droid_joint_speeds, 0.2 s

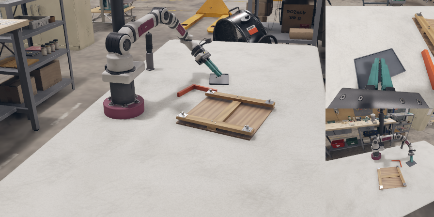R joints -75 73 57 -79 77 -79, 316 461 791, 74 -20 -65, -26 -97 0, 6. Camera 624 -1317 1419, -30 86 -41, 95 31 -4

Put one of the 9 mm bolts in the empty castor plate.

[0.18, -0.28, 0.14, 0.21, 0.05, -0.16, 1.00]
